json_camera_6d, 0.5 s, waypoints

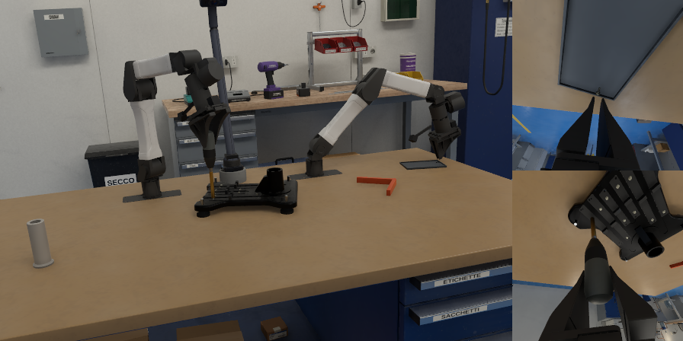R -141 -83 1413, 37 93 -2, 63 -24 74, 37. L 700 -56 1824, 36 89 29, -16 -25 96, 11. Camera 1251, -6 -96 -26
{"right": {"position": [-0.141, -0.083, 1.413], "rotation": [-0.684, 0.282, 0.673, 0.630, -0.237, 0.740], "gripper": 0.037}, "left": {"position": [0.700, -0.056, 1.824], "rotation": [-0.919, 0.392, -0.049, -0.157, -0.249, 0.956], "gripper": 0.011}}

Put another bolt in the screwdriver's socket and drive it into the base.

{"right": {"position": [-0.143, -0.079, 1.414], "rotation": [-0.686, 0.291, 0.667, 0.625, -0.236, 0.745], "gripper": 0.028}, "left": {"position": [0.701, -0.056, 1.824], "rotation": [-0.919, 0.392, -0.042, -0.148, -0.244, 0.958], "gripper": 0.011}}
